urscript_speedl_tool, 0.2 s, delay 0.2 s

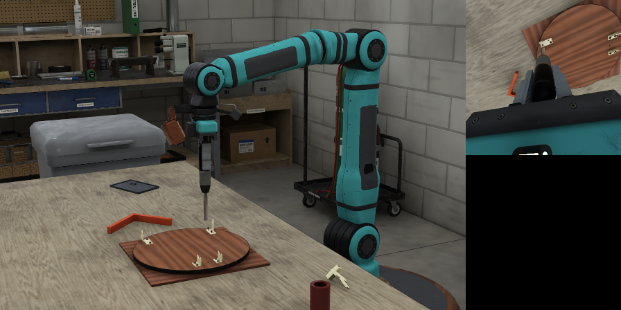R -82 438 1766, -1 100 0, 24 0 -97, 31. Camera 644, 0 23 97, 100 2 0

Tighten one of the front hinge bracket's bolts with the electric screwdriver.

speedl(in_tool([0.000, 0.000, 0.000, 0.00, 0.00, 0.00]), a=5)
rq_move(255)
